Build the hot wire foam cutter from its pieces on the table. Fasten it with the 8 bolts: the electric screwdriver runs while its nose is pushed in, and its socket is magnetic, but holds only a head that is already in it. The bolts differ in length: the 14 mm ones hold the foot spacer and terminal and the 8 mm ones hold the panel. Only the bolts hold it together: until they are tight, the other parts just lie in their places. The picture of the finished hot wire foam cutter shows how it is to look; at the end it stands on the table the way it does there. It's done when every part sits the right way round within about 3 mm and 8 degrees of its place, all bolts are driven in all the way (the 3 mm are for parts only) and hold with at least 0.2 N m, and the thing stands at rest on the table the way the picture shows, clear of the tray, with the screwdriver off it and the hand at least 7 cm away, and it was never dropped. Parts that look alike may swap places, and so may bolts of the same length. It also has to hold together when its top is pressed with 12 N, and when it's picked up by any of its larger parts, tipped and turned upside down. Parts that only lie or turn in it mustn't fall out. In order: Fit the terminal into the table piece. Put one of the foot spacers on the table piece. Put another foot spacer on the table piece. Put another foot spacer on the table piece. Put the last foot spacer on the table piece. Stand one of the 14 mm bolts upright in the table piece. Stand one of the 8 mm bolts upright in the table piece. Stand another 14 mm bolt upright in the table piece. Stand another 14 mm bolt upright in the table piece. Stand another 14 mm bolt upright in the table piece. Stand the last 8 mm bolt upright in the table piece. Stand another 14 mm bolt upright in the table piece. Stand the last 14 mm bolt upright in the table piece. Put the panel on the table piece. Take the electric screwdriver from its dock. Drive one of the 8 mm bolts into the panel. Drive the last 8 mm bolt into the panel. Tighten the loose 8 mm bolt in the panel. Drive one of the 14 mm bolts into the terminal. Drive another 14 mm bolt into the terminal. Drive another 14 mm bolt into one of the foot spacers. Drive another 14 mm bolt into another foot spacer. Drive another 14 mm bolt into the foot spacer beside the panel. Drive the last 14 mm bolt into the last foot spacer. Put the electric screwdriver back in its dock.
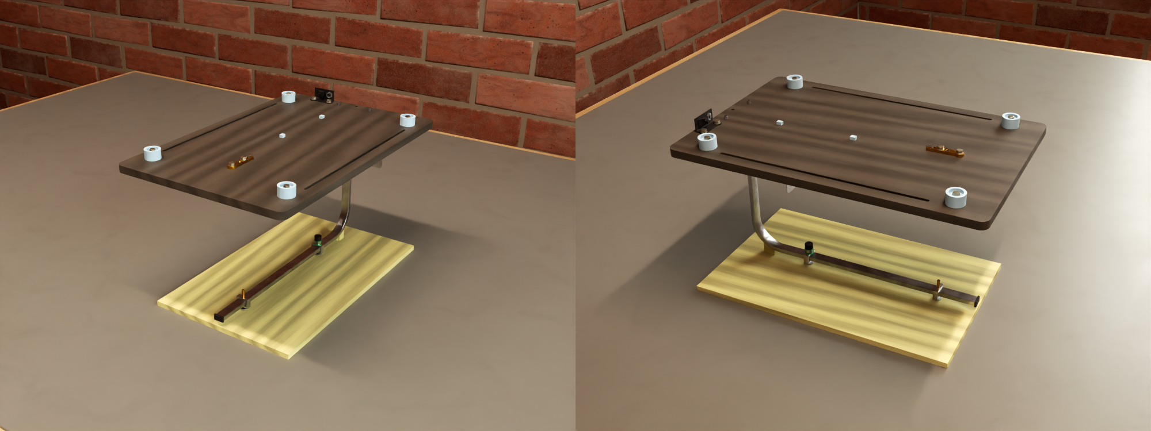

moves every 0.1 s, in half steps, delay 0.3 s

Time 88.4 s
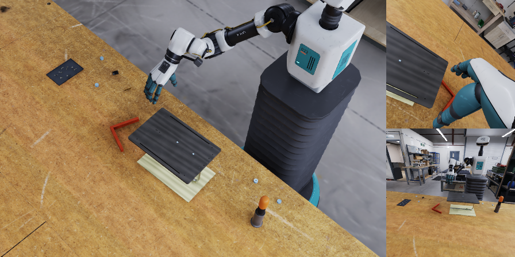C555 R490851540500600499431500427096t515488623i521606624m504606625r487607622l472604602e539855609

R502496498
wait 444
Ri499500500m500490500r500497501
Ri497500500m500466493r500476499l501488505
Ri495500500m501446471r501442481l505457504
Ri495500500m502452457r502441455l507438480
Rm501475463r503464451l505452456
Rl503480459
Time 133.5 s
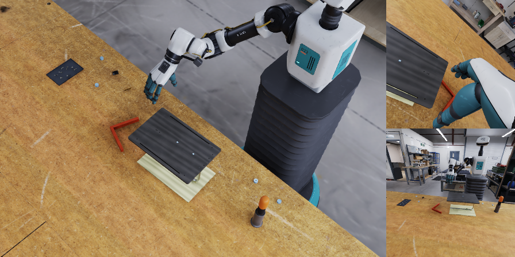C555 R490851540500600499431500427095t515488623i520606624m504591624r487598623l472601604e538855609

Rm501498493
Rm501499495r500500497l500501492
Rm500500496r500500498
Rr500500498
Rr500500498
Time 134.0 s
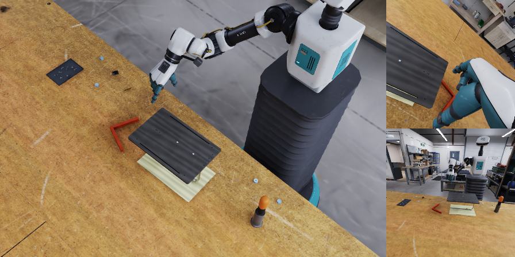C555 R490851540500600499431500427072t515488623i515605624m506544579r490539571l479538564e538855609

Rr500500498
hold
hold
Rr500501499
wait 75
R500504504502504498500t500509502i500485502
R492518519503514494500t500512501i500483498
R483534534507522487500t500513501i500485496
R478544543508530483500t500509497i501487483
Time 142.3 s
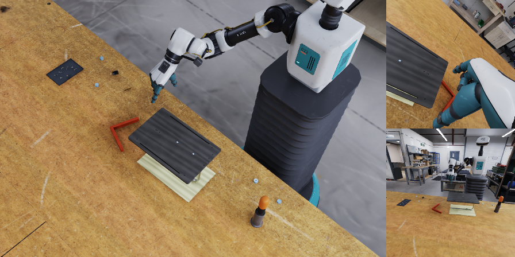C555 R490851540500600499431500427072t515488623i515605624m506544575r490540566l478539560e538855609

R479546546508532483500t500509492i501489485
R479544550510534485500t500512484i501490490
R481542552510534485500t500510485i501490497
R484542554510534485500t501511490i502488500
R486546558511534487500t501511496i501489500
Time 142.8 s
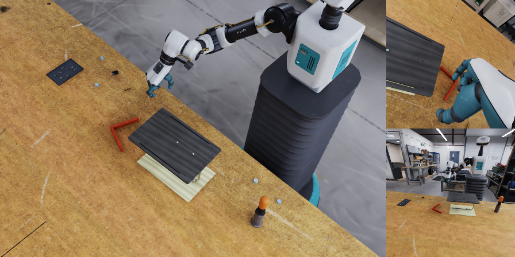C555 R486860548512599503419512442040t515506622i516578610m506544575r490540566l478539560e539853616

R486546558511534489500t501510499i500495500
R490548559511534489500t501509500i500496500
R494546557511534489500t501506500
R500546558513536489500t500502500i500498499
R504546560513536491500t500502498i501493497m500500498r500500498l501500498
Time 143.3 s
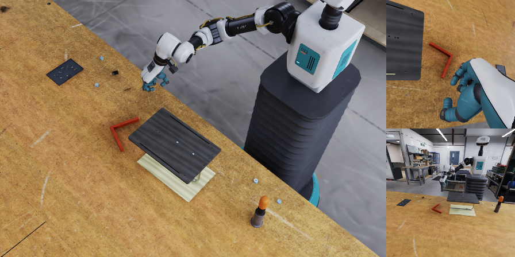C555 R482872563526596506408527470015t517524607i518564608m506544574r490540566l478539560e540850625

R509548561513536491500t501509495i503488493m500500497r500500497l501500497
R512548561513534491500t501512494i502487493m500500497r500500497
R517548563515534490500t500497502i499506503m500500502r500500502l500500501
R521546562515534492500t500495504m500500502r500500502
R521546566515536494500m500500502r500500502
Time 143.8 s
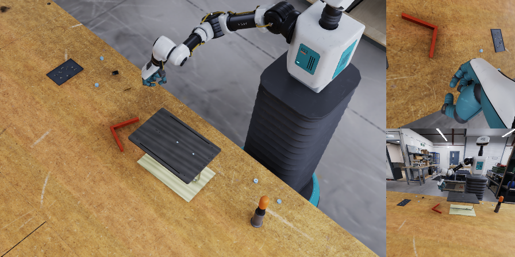C555 R482884578537593506407537502003t517532605i519556605m506543572r490540564l479539558e542846633

R523546568515536494500m500500501
R525546570515534494500
R525542570518534496500
R526538572518534496500
R526534572518534498500
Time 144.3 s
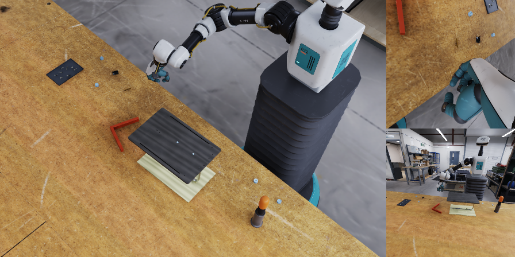C555 R487897595545589504416541535005t518532606i518561608m506543574r490540566l479539559e546843640

R524530574520534500500
R522524574520532500500
R518522577520532502500
R514518579521532504500
R513514581521532506500
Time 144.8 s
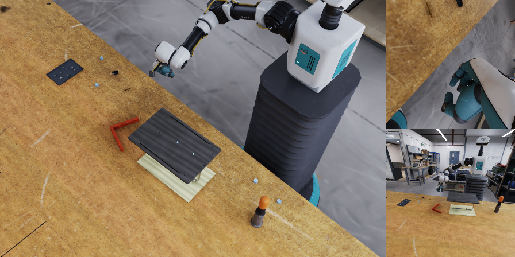C555 R493908613549587503432536564006t518532607i518562608m506543574r490540566l479539559e548838647

R509510582521532506500
R508506576521528508500
R509502563519524506500
R509496549515518506500
R508494537511514505500
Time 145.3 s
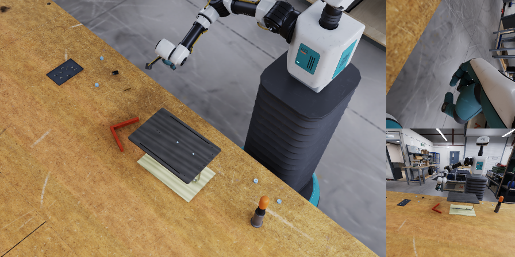C555 R496913633547588505452521585006t518532607i518562608m506543574r490540566l479539559e549832651

R505494528508510503500
hold
hold
hold
hold
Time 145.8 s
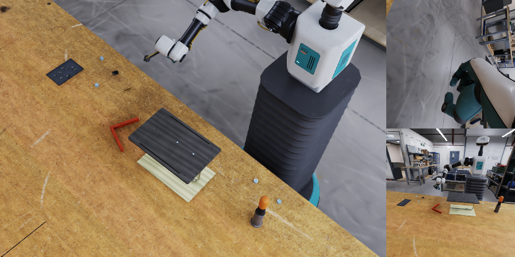C555 R498914646544589508466509594006t518532607i518562608m506543574r490540566l479539559e548828653

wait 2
R502486500e502494500
R502470500e504482502
R502452500500500502500e508472501
R504442500e512468499
R504442500e514470499
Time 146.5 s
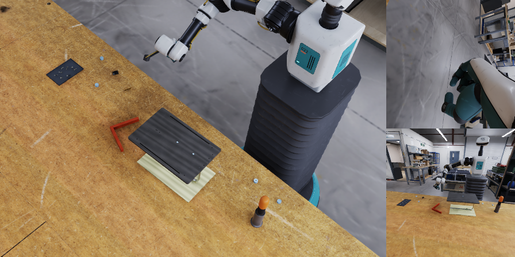C555 R498913646544589508467508594006t518532607i518562608m506543574r490540566l479539559e548827653

R504450500500500500500e514478499
R504466500e512488497
hold
hold
hold
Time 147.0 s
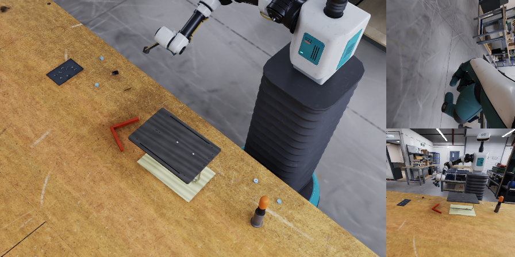C555 R497900646544589508467508594006t518532607i518562608m506543574r490540566l479539559e549818653

hold
hold
hold
B500500501
B500499508
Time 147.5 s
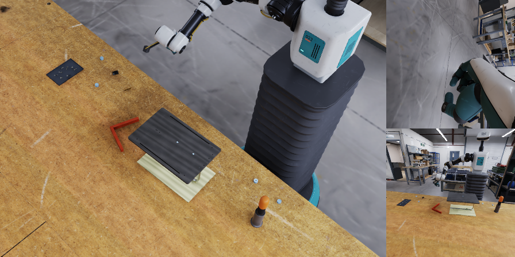C555 R498900646544589508467508594006t518532607i518562608m506543574r490540566l479539559e550817653

B500498520
B499497534
B499495547
B499494558
B499493567
B499493571
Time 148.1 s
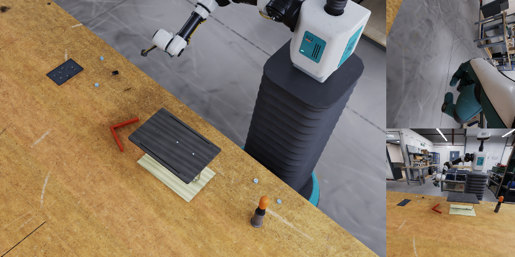C555 R493900639543590511462508592006t518532607i518562608m506543574r490540566l479539559e545817649

B500492574
B500493571
B499493569
B499494561
B499495550
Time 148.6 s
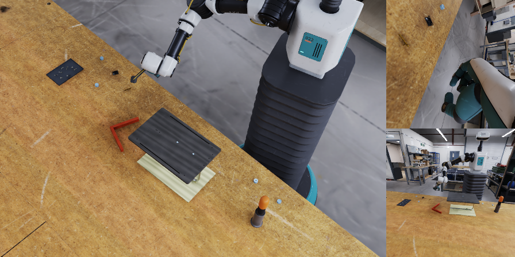C555 R476900605540589521440508580006t518532607i518562608m506543574r490540566l479539559e524817627

B500496537
B500498523
hold
hold
R504494502
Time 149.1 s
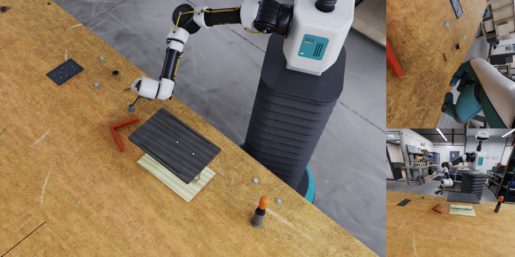C555 R469900574534589529425508566006t518532607i518562608m506543574r490540566l479539559e512817605

hold
hold
hold
hold
hold
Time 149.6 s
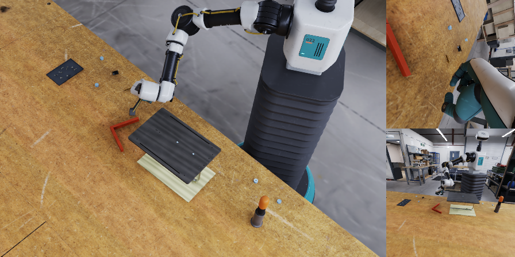C555 R469900571534589529424508564006t518532607i518562608m506543574r490540566l479539559e511817603

hold
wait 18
R502498502
R490510519497508506500
R478524543492516515500
R468534562488522521500
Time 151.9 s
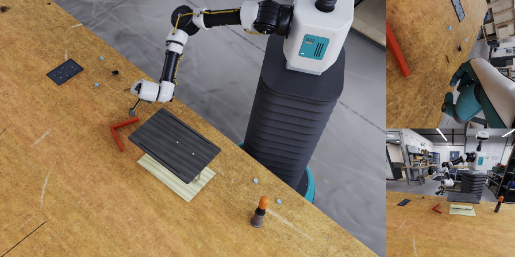C555 R469900571534589529424508564006t518532607i518562608m506543574r490540566l479539559e511817603

R465538570488524523500
R463536572488526523500
R462532574487526526500
R458526577487524528500
R458524579489522527500
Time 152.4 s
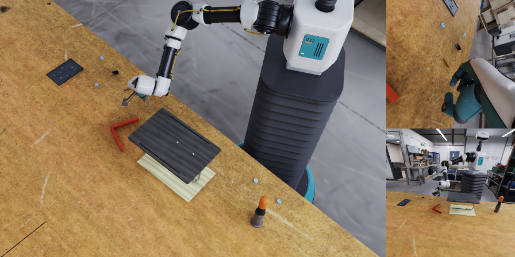C555 R462908583524595517434503575006t518532607i518562608m506543574r490540566l479539559e511813606

R464522576491520525500
R471520565490518523500
R481516546494512517500
R489514527497506510500
R497512510498502504500
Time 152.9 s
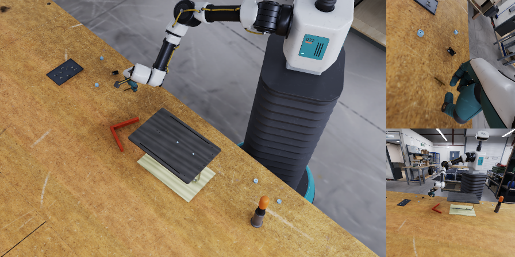C555 R450916602505600504451499587006t518532607i518562608m506543574r490540566l479539559e514814612

R502512502
R504506498
hold
hold
hold
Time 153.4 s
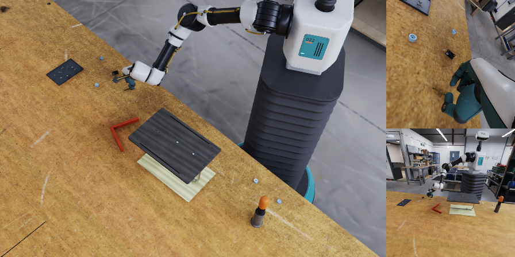C555 R448921607499600501455499589006t518532607i518562608m506543574r490540566l479539559e518821613

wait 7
R500498498t500501500i500499500
R494508497500500502500
R492516497500498502500
R491522495
R493520495
R500516496500498500500
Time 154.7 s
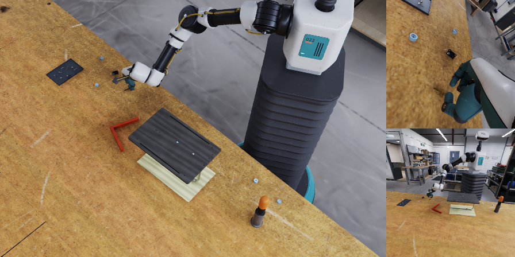C555 R447922607499600501454498589005t518533606i518561608m506543574r490540566l479539559e519825612

R502510500
R504504500
R504500498500500502500
hold
R504496500
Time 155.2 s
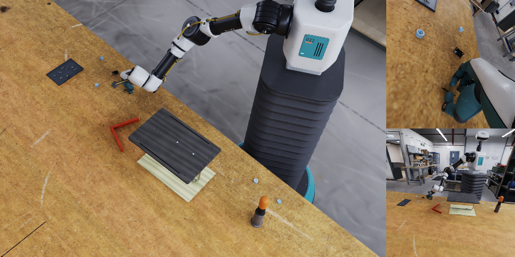C555 R445928607499600501453498588004t518533606i518561608m506543574r490540566l479539559e523834607

hold
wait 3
R502496498
hold
R504498500
R504498500
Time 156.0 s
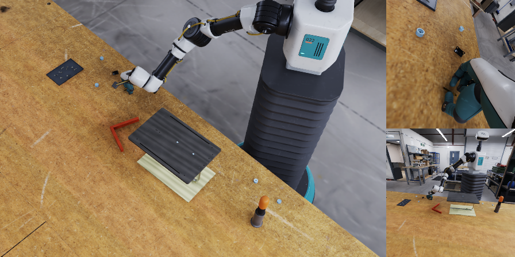C555 R445928607498600501453498588004t518533606i518561608m506543574r490540566l479539559e523835607

hold
Rt499500500
Ri499501500
hold
hold
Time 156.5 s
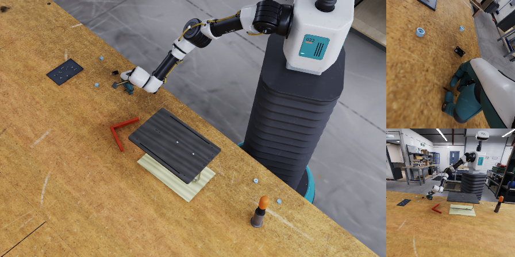C555 R445929607498600501453498588004t518533606i518561608m506543574r490540566l479539559e523835606

hold
hold
Rt500501500i500498500
R504494498t500504500i500496500
Ri500495500
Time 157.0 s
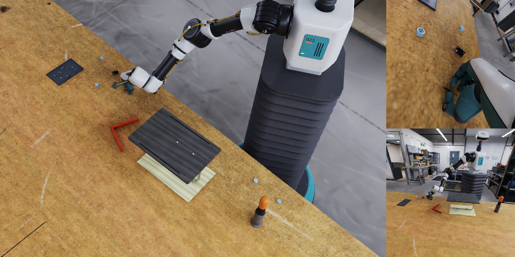C555 R445929607498600501453498588004t517533606i518561608m506543574r490540566l479539559e523835606

R502494498i500495500
Rt500502500i500495500
Ri501495500
Rt500502500i501496500
Rt500503500
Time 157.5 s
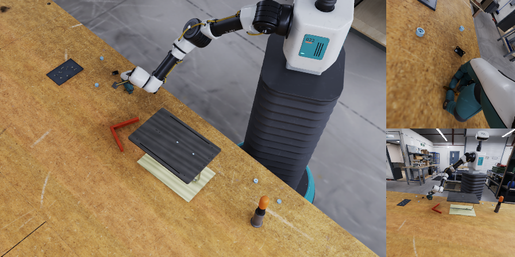C555 R445929607498600501453498588000t517537606i519556608m506543574r490540566l479539559e523835606

Rt500501499i500499499
Rt500503497i500497497m500500497r500500497l500500498
Rt501503497l501500497
Rt501504498i501496498m500500497r500500497
Rm500500497r500500497l501501497
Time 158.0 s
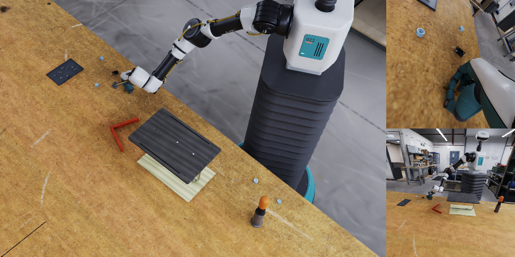C555 R445929607498600501453498588000t517538606i519553608m506543574r490540566l479539559e523835606

Rm500500497r500500497
Rm500500497r500500497l500500498
Rm500500497r500500497l500500498
Rm500500497l500500498
Rm500500497r500501498l500501498
